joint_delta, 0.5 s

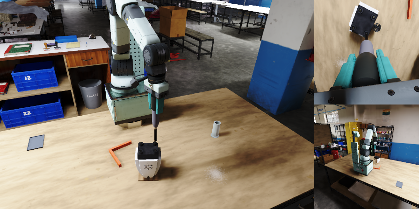R joints 15 19 23 106 -8 57 -94, 437 -4 347, 0 0 -100, -97 -26 0, 37. Camera 1102 -277 797, -79 33 -52, 38 93 1

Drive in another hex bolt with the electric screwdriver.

R503502498502498496496463
